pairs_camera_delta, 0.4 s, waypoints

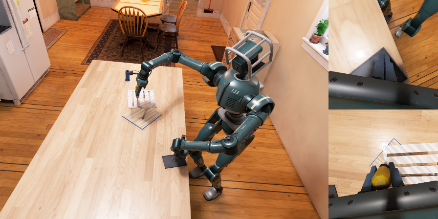R -192 -120 1535, -37 76 53, -28 -64 72, 28. L 114 307 1460, 18 48 86, 80 44 -41, 2. Base. Camera 1180, 9 -76 -64

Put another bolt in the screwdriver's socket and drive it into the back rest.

R: position x=+0 y=+3 z=+3 rotation rx=+0.0 ry=+0.2 rz=-0.2 grip=-13 | L: position x=+0 y=-1 z=-1 grip=-2 | base forward=+0 left=+0 turn_left=+0.0
